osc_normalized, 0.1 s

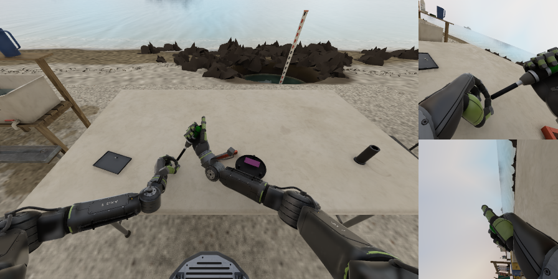R 568 94 211, 17 68 72, 98 -3 -20, 0, tips 68 94 80, 22 47 83, 6 36 71, -12 35 70, -28 43 74. L 509 148 39, 64 -56 -52, -71 -69 -14, 0, tips 17 -41 106, 19 -54 107, 7 -45 63, -10 -43 56, -22 -42 51. Base. Head 0 45. Camera 104 2 591, 71 0 -71, 0 -100 0

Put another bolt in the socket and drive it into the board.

[-0.008, 0.000, -0.002, 0.000, 0.000, 0.000, 1.00, 0.000, 0.000, 0.000, 0.000, 0.000, 0.000, 0.000, 0.000, 0.000, 0.000, 0.000, 0.000, 0.000, 0.000, 0.000, 0.000, 0.000, 0.000, 0.000, 0.000, 0.000, 1.00, 0.000, 0.000, 0.000, 0.000, 0.000, 0.000, 0.000, 0.000, 0.000, 0.000, 0.000, 0.000, 0.000, 0.000, 0.000, 0.000, 0.000, 0.000, 0.000, 0.000]
